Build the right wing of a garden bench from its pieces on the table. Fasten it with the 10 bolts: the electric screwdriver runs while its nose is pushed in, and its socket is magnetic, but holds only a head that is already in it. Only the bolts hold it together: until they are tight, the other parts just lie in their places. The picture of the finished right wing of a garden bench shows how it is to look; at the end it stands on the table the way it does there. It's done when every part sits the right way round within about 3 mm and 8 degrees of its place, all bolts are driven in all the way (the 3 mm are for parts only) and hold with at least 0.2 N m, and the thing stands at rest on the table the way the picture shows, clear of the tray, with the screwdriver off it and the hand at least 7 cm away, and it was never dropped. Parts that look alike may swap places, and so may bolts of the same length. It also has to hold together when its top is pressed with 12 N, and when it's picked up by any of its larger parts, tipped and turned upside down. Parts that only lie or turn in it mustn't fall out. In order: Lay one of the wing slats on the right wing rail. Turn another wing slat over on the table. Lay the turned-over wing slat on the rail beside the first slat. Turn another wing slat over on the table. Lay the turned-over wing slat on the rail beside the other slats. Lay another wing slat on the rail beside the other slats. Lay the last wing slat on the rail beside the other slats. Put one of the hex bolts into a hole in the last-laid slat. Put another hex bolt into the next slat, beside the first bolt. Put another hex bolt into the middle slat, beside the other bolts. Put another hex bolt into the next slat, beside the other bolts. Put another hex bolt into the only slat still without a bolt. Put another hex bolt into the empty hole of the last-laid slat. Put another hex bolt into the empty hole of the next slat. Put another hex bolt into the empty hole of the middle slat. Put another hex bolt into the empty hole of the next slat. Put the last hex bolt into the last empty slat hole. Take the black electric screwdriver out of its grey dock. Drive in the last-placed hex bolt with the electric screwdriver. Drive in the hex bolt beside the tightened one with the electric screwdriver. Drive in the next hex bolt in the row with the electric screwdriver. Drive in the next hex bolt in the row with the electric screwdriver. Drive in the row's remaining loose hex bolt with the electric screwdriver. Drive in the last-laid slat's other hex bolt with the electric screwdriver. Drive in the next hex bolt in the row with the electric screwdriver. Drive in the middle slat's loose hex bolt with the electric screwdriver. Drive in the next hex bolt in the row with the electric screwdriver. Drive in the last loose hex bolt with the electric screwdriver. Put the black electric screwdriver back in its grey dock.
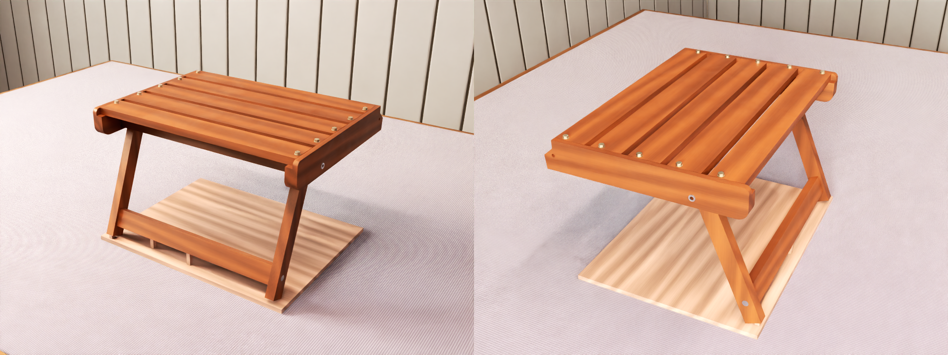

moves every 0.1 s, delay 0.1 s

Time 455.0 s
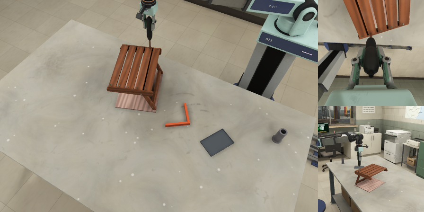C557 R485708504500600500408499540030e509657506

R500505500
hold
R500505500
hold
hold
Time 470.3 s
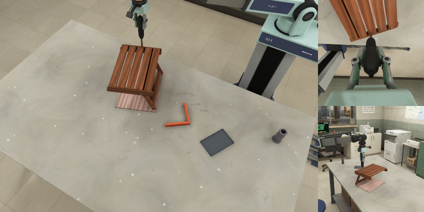C557 R474708505499600500408499540030e499657507

hold
hold
R500504500
hold
hold
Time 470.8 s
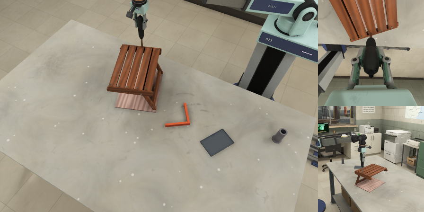C557 R474708505499600500408499540030e499657507

R500505500
hold
R500504500
hold
hold
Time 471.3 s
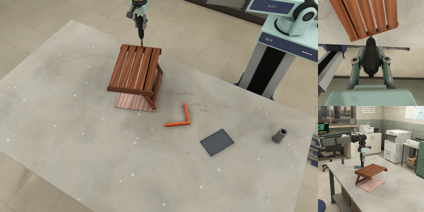C557 R474708505499600500408499540030e499657507

R500504500
hold
hold
hold
R500504500
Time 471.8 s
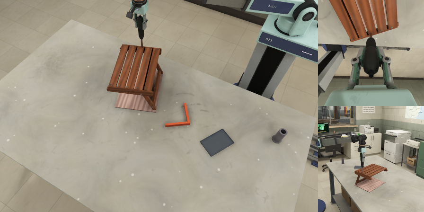C557 R474709505499600500408499540030e499657507

hold
R500505500
hold
R500504500
hold
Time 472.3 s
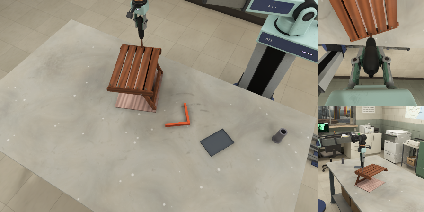C557 R474709505499600500408499540030e499657507

hold
hold
hold
hold
hold
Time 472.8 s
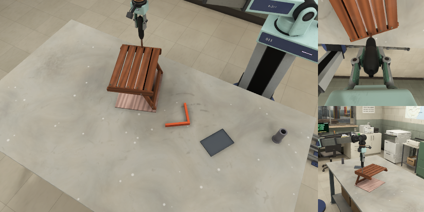C557 R474709505499600500408499540030e499657507

hold
hold
hold
hold
R500494500
R500479500
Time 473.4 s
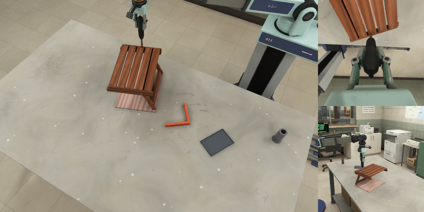C557 R474709505499600500408499540030e499657507

R495472501
R488472502
R479483504
R473492504
R475498504
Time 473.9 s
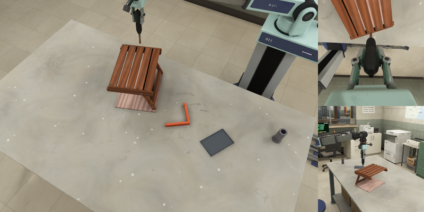C557 R470700506500600500408500540030e495649507

R481500503
R490501502
R496500501
hold
hold
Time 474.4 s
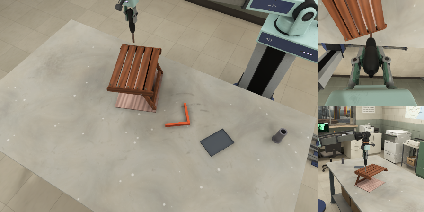C557 R462700507500600500408500540030e487649508

hold
hold
hold
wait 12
R500500500
R501504500
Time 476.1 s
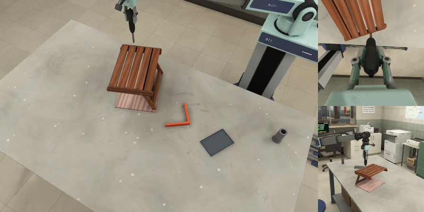C557 R462700507500600500408500540030e487649508

R501507499
R501507499
R500505499
R500503500
R500502500
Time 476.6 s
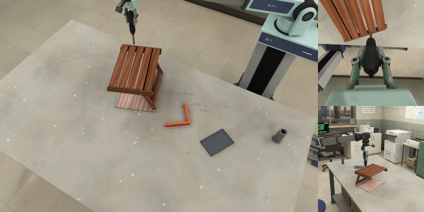C557 R463703507500600500408500540030e488651508

R501502500
R501502500
R500502500
R500502500
R500502500
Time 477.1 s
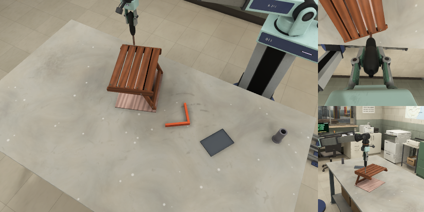C557 R463704507500600500408500540030e488652508

R500502500
R500502500
R500502500
R501502500
R501502500
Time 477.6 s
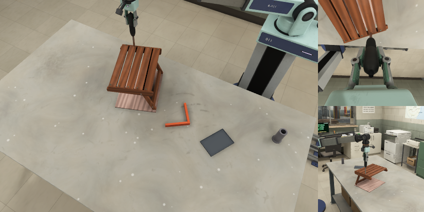C557 R462705507500600500408500540030e488654508

R500502500
R500502500
R500502500
R500502500
hold
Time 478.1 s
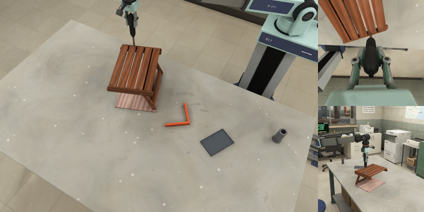C557 R463706507500600501408499540030e488655508

R500502500
hold
hold
hold
hold
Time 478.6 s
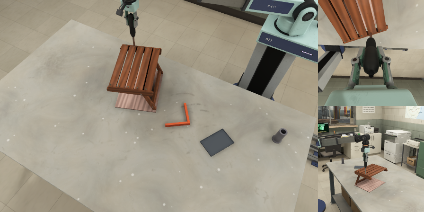C557 R463706507500600501408499540030e488655508

hold
hold
R500503500
hold
R500504500
R500504500
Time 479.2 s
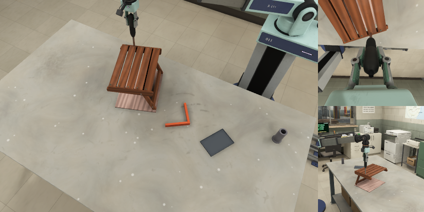C557 R463707507500600501408499540030e488655508

hold
R500504500
hold
hold
R499504500
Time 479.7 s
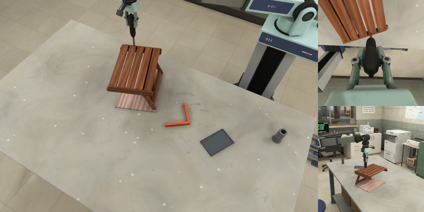C557 R463707507499600500408499540030e488655508

R499505500
hold
hold
R500504500
hold
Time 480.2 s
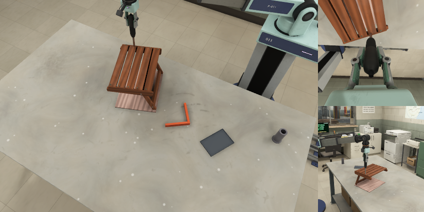C557 R463707507500600500408500540030e488655508

R500505500
hold
hold
hold
hold
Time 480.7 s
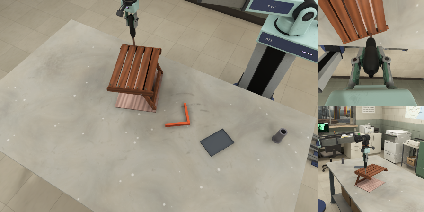C557 R463707507499600500408499540030e488656508

R500505500
hold
hold
hold
R499505500
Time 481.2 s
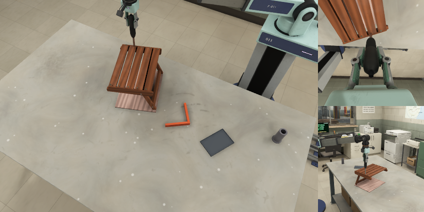C557 R463708507499600500408499540030e488656508

hold
hold
hold
R500505500
hold
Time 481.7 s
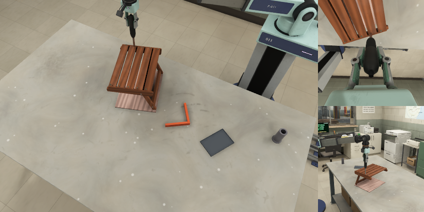C557 R463708507500600500408500540030e488656508

hold
hold
R500505500
hold
hold
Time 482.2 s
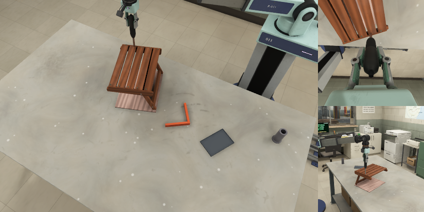C557 R463708507499600500408499540030e488656508

R499506500
hold
R499505500
hold
R500505500
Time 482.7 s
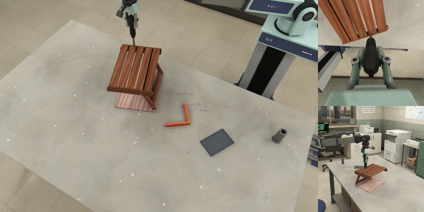C557 R463708507500600500408499540030e488656508

hold
hold
hold
hold
hold
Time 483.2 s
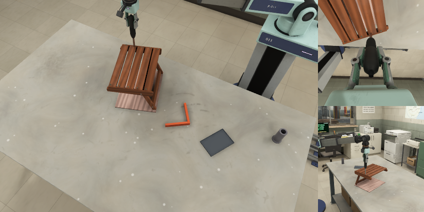C557 R463708507499600500408499540030e488656508

R500506500
hold
R499505500
hold
R499505500
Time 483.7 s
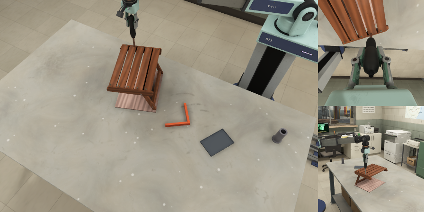C557 R463709507499600500408499540030e488657508

hold
R500506500
hold
R500505500
hold
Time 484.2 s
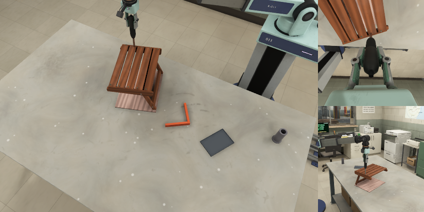C557 R463709507500600500408499540030e488657508

hold
hold
hold
hold
hold
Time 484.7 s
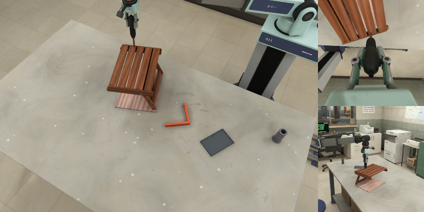C557 R463709507499600500408499539030e488657508

hold
hold
hold
R500501500
R499487500
R497476501
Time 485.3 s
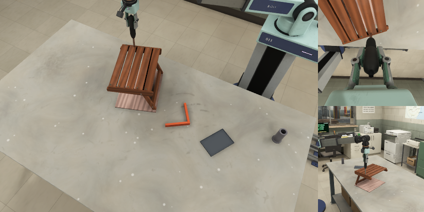C557 R463709507499600500408499540030e488657508

R491474501
R484480502
R475491503
R473497504500499500500
R479499504
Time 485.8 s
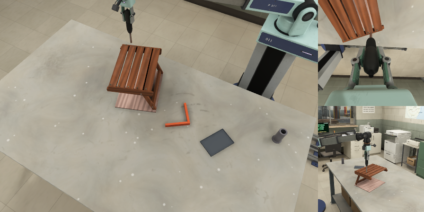C557 R457700507500600500408500540030e482649509

R487500503
R494500501
hold
hold
hold
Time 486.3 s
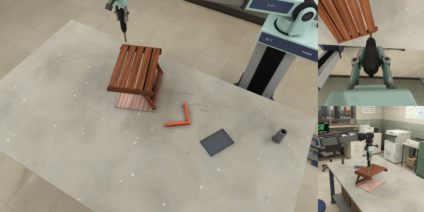C557 R451701508500600500408500539030e476649510

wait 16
R500502500
R500505499
R500507499
R500506499
hold
R500501500
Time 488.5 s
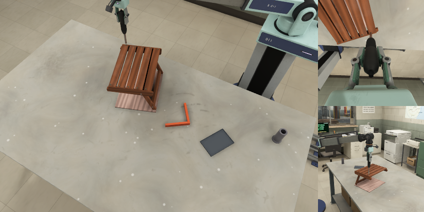C557 R451703508500600500408500539030e476651509

R500501500
R500502500
R500503500
R500502500
R500502500
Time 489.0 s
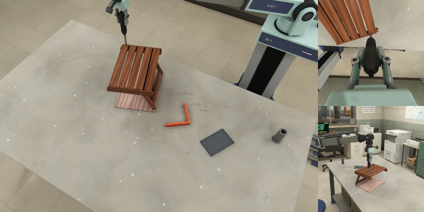C557 R451704508500600500408500539030e476652509

R500502500
R500503500
hold
R500502500
R500503500
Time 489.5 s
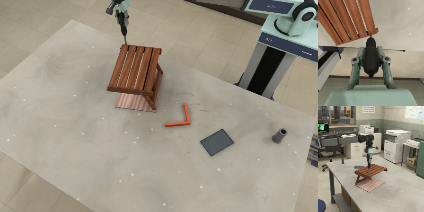C557 R451706508500600500408500539030e476654509

R500504500
hold
R500504500
R500504500
hold
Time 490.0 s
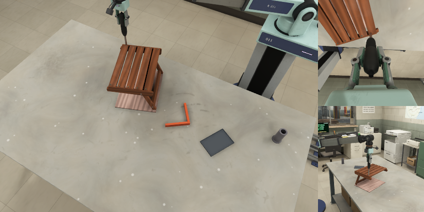C557 R451706508500600500408500539030e476654509

hold
hold
hold
hold
hold
